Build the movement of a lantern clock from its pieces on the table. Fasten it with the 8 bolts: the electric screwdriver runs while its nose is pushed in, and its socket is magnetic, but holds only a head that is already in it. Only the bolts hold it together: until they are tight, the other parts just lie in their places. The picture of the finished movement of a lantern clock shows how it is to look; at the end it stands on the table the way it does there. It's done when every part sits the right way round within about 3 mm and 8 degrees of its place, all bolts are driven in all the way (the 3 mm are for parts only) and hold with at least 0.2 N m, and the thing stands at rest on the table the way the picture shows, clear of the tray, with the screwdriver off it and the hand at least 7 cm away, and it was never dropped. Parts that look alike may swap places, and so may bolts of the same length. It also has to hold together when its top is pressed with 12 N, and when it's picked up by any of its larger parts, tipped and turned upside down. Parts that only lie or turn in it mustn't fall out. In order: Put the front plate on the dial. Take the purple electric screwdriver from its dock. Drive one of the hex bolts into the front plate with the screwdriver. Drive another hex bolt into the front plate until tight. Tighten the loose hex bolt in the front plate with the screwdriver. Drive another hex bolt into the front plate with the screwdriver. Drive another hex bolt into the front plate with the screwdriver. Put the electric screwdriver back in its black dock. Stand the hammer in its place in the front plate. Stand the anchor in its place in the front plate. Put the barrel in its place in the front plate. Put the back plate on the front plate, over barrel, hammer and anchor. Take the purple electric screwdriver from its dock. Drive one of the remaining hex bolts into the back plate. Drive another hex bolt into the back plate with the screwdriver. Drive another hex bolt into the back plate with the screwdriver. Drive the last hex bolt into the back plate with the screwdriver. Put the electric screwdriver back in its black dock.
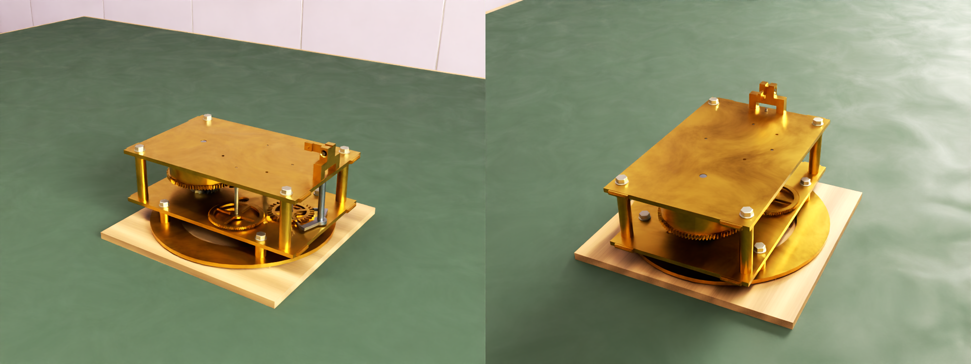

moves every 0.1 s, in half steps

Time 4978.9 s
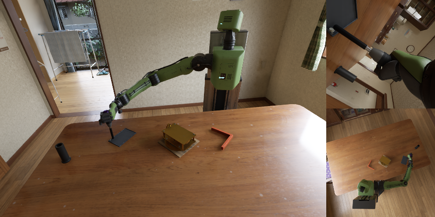C530 R401627446414503449551503414000t535563603i520537568m505536568r491533562e478608544

R481480499502518500500
R482484501500520500500
R488486501500516500500
R496494501
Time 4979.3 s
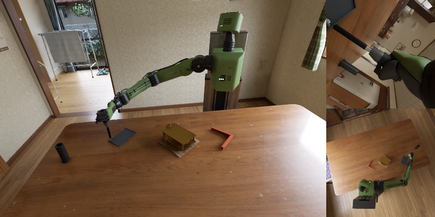C530 R398624446408503460540504408000t535563603i520537568m505536568r491533562e477609543

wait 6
Ri500509488
hold
hold
hold
hold
Ri501509488m501511491
hold
hold
Rm500511491
hold
hold
hold
Ri502509488
hold
hold
hold
hold
Rm499511491
hold
hold
Ri501509488
hold
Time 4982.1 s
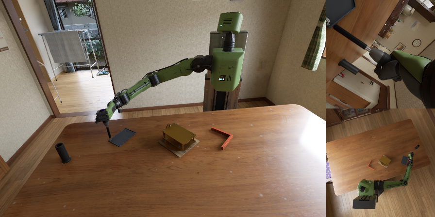C530 R397624446408503460540504408000t535564603i519537568m505536568r491533562e477610543

hold
Rm500511491
hold
hold
hold
hold
hold
hold
hold
hold
hold
Ri500509488
hold
hold
hold
hold
Ri501509488
hold
hold
Rm501511491
hold
hold
Rm500511491
Ri502509488
hold
hold
hold
hold
hold
hold
Ri501509488m499511491
hold
hold
hold
hold
hold
hold
Rm500511491
Ri501509488
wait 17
Rm501511491
hold
hold
Rm500511491
Ri500509488
hold
hold
hold
hold
Ri501509488
Rm499511491
hold
hold
hold
hold
Rm500511491
hold
hold
Ri502509488
hold
hold
hold
hold
hold
hold
hold
hold
Ri501509488
hold
hold
Rm501511491
hold
hold
Rm500511491
hold
hold
hold
hold
hold
Rm499511491
hold
hold
hold
hold
hold
Ri500509488
Rm500511491
hold
hold
Ri501509488
hold
hold
hold
hold
hold
hold
hold
Ri502509488
hold
hold
